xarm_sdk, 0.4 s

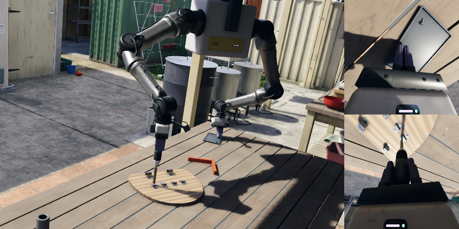R 463 -467 195, 0 0 -100, 94 -35 0, 31. L -35 139 22, 43 -12 -89, -28 -96 0, 2. Base. Camera 1803 -1072 801, -86 41 -30, 39 91 13
right.set_servo_cartesian([462.6, -467.5, 195.3, 179.8, 0.2, 69.6])
right.set_gripper_position(282)
left.set_servo_cartesian([-34.7, 138.9, 22.3, 180.0, -26.7, -16.0])
left.set_gripper_position(20)
base.move(0.0, 0.0, 0.0)

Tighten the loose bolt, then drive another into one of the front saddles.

right.set_servo_cartesian([462.9, -468.0, 196.5, 179.8, 0.1, 69.5])
right.set_gripper_position(0)
left.set_servo_cartesian([-33.5, 138.4, 21.2, 180.2, -27.1, -16.1])
left.set_gripper_position(25)
base.move(0.1, -0.2, 0.0)
